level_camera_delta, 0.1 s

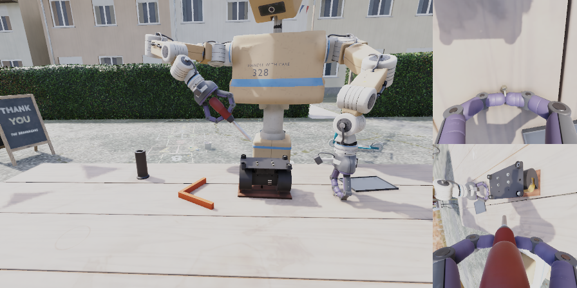R 38 136 800, 67 71 -20, -69 70 18, 23, tips 0 -21 130, 0 19 130. L 377 371 641, 0 100 0, 10 1 99, 0, tips 0 8 126, 0 -7 127. Base. Camera 366, -1 28 96, 100 2 0

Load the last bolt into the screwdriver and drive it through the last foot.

R500499500500500500485t500514493i500477485 L501496501500500500500t500492495i500515490 B500500500
